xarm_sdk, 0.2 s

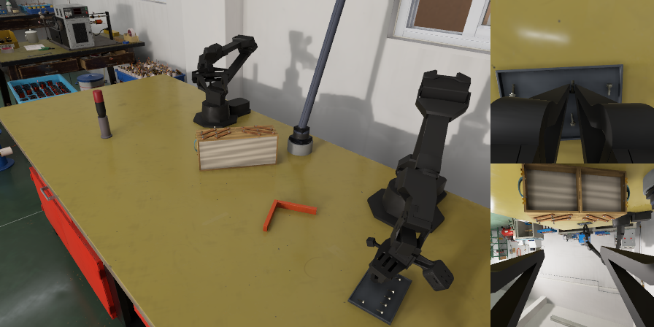R 197 -277 222, 35 88 -32, -93 37 -2, 66. L 385 562 20, 0 -21 -98, -100 -6 1, 6. Camera 1002 781 664, -58 -64 -50, -74 67 1
right.set_servo_cartesian([197.1, -277.2, 221.6, -176.5, 71.0, -108.2])
right.set_gripper_position(850)
left.set_servo_cartesian([384.7, 562.1, 19.8, 179.5, -12.1, -86.7])
left.set_gripper_position(80)

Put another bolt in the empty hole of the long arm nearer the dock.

left.set_servo_cartesian([384.4, 557.1, 31.1, 179.5, -11.4, -87.9])
left.set_gripper_position(0)
